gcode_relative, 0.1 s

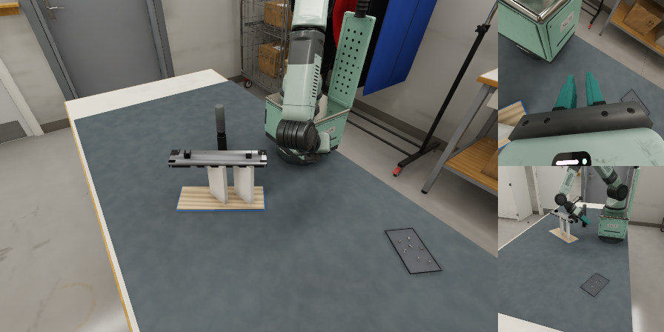R 160 248 987, -73 -21 -65, -54 76 35, 22. Camera 703 676 1482, -42 -64 -65, -84 55 0

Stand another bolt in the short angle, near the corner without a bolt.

G91 G1 X-2.9 Y8.9 Z-4.5 A1.1 B-1.3 C5.9 S22.0
